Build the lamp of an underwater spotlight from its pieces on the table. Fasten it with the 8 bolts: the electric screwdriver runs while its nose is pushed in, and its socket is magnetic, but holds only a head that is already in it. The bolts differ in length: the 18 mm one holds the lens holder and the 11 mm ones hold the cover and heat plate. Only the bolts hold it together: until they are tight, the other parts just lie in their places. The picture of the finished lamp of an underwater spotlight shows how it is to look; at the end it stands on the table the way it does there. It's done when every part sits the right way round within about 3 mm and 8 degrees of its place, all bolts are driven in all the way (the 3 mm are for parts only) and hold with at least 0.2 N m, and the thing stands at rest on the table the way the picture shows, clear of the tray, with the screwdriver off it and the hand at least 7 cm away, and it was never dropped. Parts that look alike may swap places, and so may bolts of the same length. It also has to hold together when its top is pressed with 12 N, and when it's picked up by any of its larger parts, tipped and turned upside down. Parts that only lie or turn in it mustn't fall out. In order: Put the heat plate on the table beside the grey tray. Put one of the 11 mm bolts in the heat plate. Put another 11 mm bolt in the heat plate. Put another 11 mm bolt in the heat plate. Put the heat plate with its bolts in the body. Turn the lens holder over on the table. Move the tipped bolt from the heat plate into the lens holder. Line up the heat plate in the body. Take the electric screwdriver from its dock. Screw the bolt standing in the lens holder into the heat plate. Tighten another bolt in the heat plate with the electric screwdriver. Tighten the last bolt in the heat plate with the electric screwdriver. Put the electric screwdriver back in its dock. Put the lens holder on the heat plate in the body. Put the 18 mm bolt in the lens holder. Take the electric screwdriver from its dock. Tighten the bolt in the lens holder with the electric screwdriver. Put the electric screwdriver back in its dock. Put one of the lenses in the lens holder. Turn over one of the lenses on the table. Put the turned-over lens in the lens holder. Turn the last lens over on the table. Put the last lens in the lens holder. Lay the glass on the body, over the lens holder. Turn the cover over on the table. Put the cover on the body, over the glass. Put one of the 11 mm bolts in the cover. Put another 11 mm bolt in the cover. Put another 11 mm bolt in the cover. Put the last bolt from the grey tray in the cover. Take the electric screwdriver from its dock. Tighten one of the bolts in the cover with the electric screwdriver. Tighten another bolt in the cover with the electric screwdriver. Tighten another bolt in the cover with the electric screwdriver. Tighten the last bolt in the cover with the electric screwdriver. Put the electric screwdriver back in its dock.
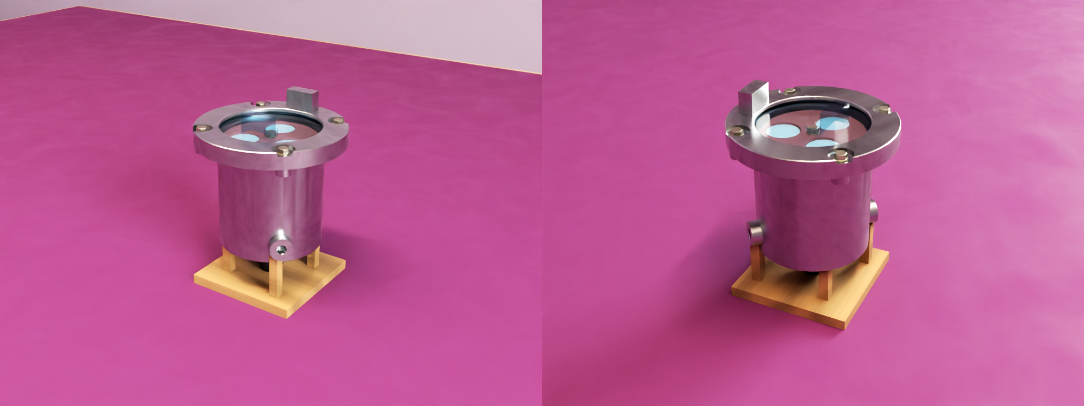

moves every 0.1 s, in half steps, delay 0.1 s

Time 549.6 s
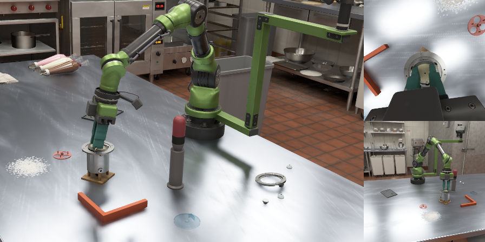C522 R446640551482598494464499593021e507551604

R503506501501500497500
R503508501504500495500
R502510499505500492500
R502512499503500493500
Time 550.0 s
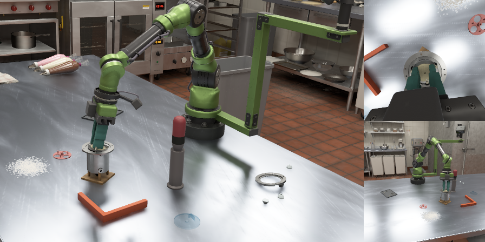C522 R446640551484599495465499593021e506552603

R502512499501498494500
R502516499503498493500
R502518499503500493500
R503520501505500492500
